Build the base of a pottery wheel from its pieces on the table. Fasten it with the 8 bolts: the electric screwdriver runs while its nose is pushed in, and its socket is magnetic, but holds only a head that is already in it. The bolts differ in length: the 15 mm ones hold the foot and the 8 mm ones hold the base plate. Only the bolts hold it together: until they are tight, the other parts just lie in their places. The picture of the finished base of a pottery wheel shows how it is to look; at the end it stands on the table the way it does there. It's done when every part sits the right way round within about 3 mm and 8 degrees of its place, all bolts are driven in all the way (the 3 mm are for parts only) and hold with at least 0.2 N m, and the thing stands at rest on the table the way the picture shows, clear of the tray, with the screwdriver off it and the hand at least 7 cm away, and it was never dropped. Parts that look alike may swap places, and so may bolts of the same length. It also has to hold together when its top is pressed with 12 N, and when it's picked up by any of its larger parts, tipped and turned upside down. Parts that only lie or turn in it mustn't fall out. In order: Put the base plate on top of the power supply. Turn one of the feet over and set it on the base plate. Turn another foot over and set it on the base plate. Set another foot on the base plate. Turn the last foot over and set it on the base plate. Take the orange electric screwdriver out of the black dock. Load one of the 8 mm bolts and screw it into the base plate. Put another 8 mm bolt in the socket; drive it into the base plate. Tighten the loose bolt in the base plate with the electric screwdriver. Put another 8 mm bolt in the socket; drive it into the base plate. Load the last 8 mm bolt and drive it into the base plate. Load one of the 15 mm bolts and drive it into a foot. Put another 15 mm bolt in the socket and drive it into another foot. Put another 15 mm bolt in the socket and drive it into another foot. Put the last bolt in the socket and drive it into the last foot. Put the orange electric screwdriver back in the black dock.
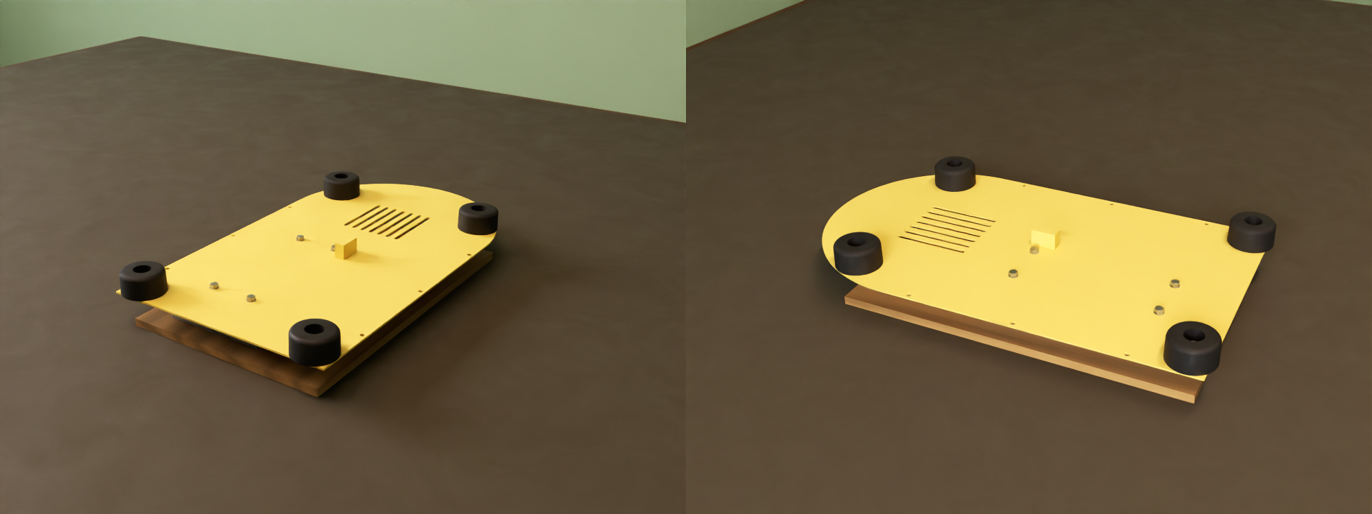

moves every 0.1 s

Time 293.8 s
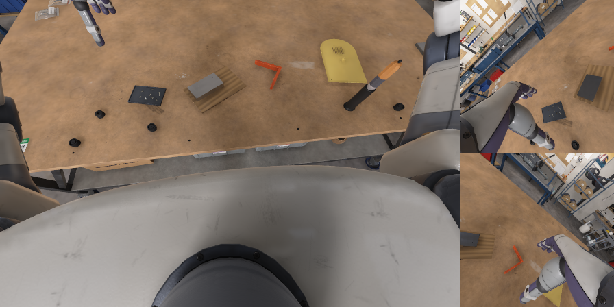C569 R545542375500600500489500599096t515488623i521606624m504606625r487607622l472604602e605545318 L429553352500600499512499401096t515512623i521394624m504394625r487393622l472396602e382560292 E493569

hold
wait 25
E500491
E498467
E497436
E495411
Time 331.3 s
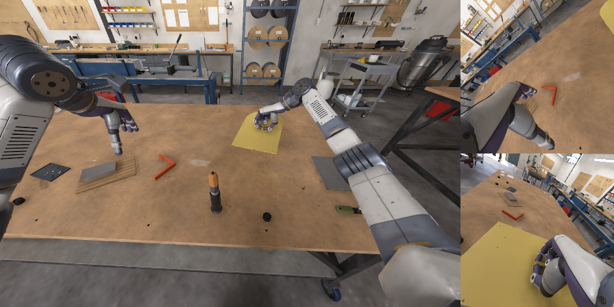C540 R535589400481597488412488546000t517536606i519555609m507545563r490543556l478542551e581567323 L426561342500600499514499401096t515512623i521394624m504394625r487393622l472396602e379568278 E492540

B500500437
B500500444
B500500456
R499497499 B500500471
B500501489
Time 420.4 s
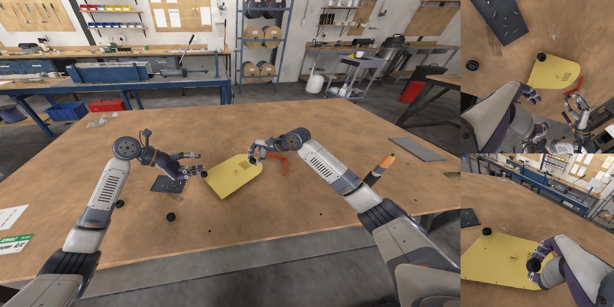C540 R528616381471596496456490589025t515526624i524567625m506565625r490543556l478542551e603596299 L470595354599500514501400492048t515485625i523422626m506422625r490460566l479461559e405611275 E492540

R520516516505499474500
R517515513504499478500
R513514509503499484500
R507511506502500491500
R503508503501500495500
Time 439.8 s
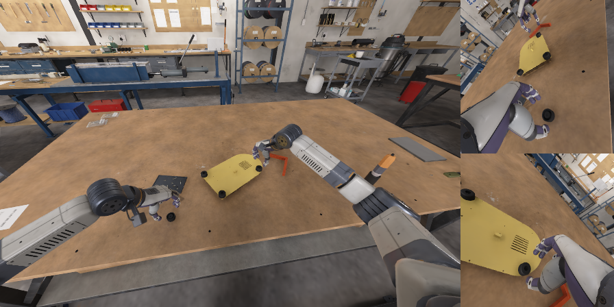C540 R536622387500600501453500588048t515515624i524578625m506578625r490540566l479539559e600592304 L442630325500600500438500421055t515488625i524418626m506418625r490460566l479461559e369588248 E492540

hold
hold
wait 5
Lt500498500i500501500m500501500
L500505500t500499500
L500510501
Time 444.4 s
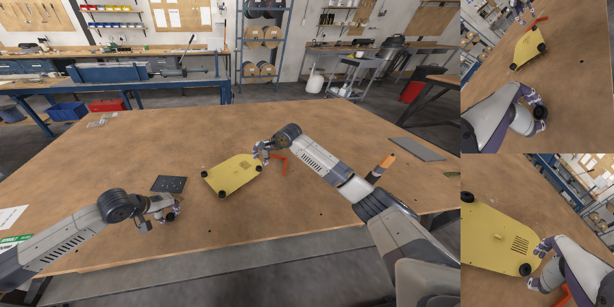C540 R535622386498600498455501589048t515515624i524578625m506578625r490540566l479539559e600591304 L442640326500600500438500421025t514476624i525436626m506436625r490459558l479460552e371592247 E492540

R492493495489510506500 L500484500r500499499
R490491493485514508500 L501476501499499499500m500505498l500499499
R488489491482517510500 L503469502499499496500r499499499
R487488490479518511500 L505468505499498492500r499499499
R486488489479519512500 L507469509498497487500
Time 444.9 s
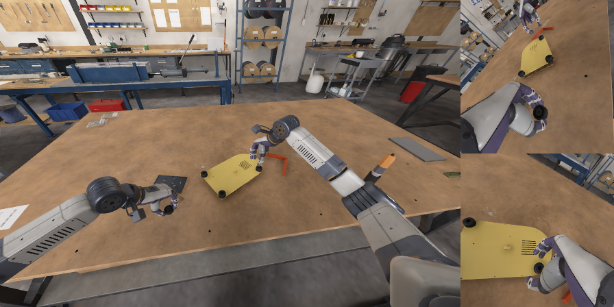C540 R529617381478594472478523595049t515515624i524579625m506578625r490540566l479539559e594591308 L443627327507600499440504420025t514476624i525436626m506436625r490458556l478458551e369589249 E492540

R486488489479519512500 L511473512497495481500r500499499e499496503
R486488489479519512500 L515477516497493476500
R487488489479519511500t500499500m501501500 L517481517496492473500
R486488488479519511500 L518482518496492471500t503485496
R486489488479519512500 L518483518496492471500
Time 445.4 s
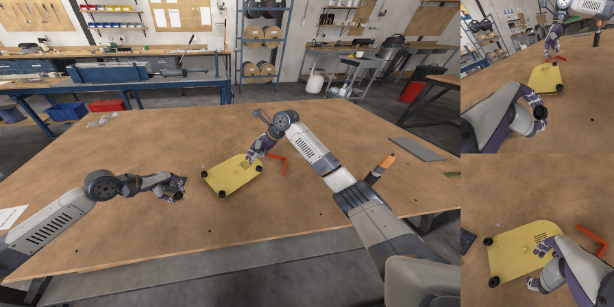C540 R521610375448572455501554584049t515514624i524579625m507579625r490540566l479539559e589592310 L453616335549587496456521413025t515476624i525436626m506436625r490457556l478458551e371591250 E492540

R487490487478519512500 L518483518497492471500
R487491487479518512500i500501500 L519484518497492472500
R487490487479518512500 L519484517497492472500t502485497
R487490486479519512500 L519484517496492471500i498511497
R486490486479519512500 L520484517496492471500
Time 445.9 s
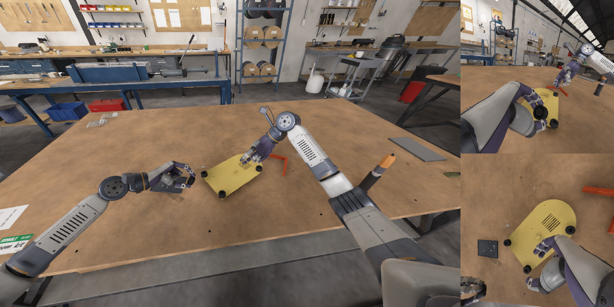C540 R513604368420541456510581557050t515514624i524579625m507579625r490540566l479539559e587597309 L464606344585553501482531407025t515476624i525436626m506436625r490457556l478458551e378602251 E492540

R486490485479519511500e500513491 L521484517496492471500
R486490485479518512500 L521485517497492472500
R486490485479518512500 L521486516497492473500
R485490485479518512500 L522487515497493475500
R482491486481516510500t500499500i500501500m500501500 L522489512497494479500
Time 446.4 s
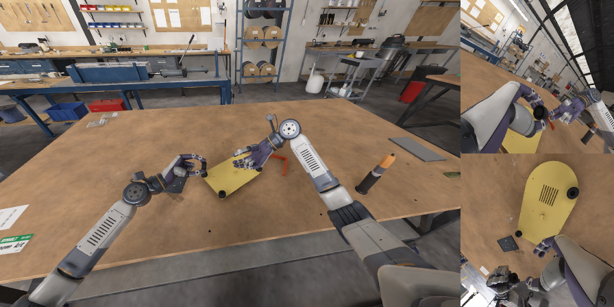C540 R506598362405513473506596526050t515514624i524579625m507579625r490540566l479539559e586605303 L474598352598514510505529404025t515476624i525436626m506436625r490457556l478458551e394617252 E492540

R479493488485513508500 L521492509498496485500
R476495490490509506500 L518495507499497491500m500504499
R476498493494505503500 L513498504
R479499495497502502500 L507500502500499499500
R485499497
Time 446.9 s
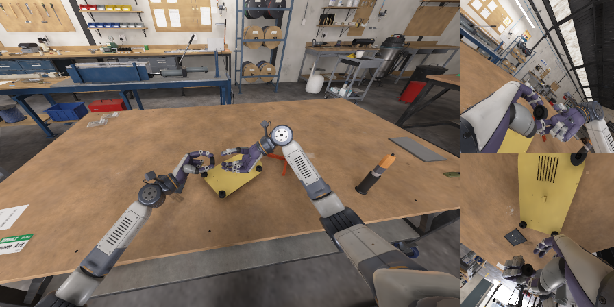C540 R494596358401501486499600509052t514513624i524580625m507580625r490540566l479539559e581610301 L481595356599500514514525404025t515476624i525436626m507436625r490457556l478458551e402622254 E492540

R491500499 L501500500t503484496
R496500500
hold
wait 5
Lt502485497
R499500500t501500500i500499500
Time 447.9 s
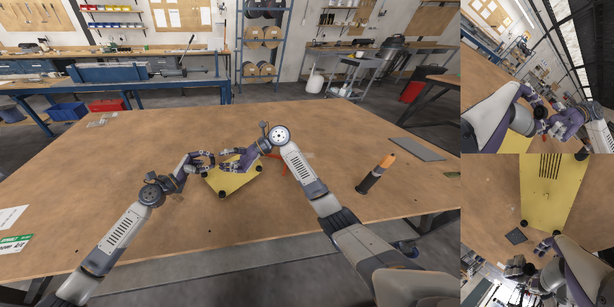C540 R493596357401500485499600509052t515513624i524580625m507580625r490540566l479539559e580610301 L482595356599500514514525404025t515476624i525436626m507436625r490457556l478458551e402622254 E492540

R497499498
R493498497t500502500
R489498496t500507500i499497500m499498500r500500499l500500499
R487498495t500511499i499495500m499495500r500500497l500500497
R487498496t500499500i500499500m500498500r500500499l501500500
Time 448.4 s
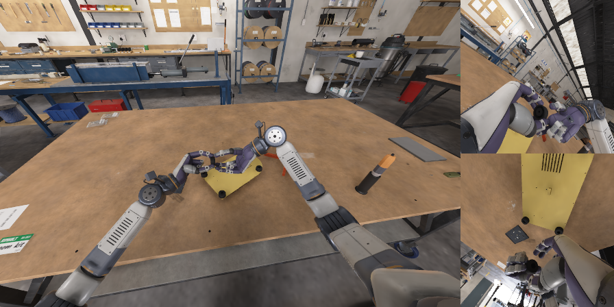C540 R489595356401500485499600509043t515519624i523577625m506578625r490540565l479539558e578610302 L482595356599500514514525404025t515476625i525436626m507436625r490457556l478458551e402622254 E492540

R490499497t500496500r500500501l500500501
R493500499
R496500499i500501500l500500501
hold
hold
Rt500502500i500498500m500498500 Li497512496
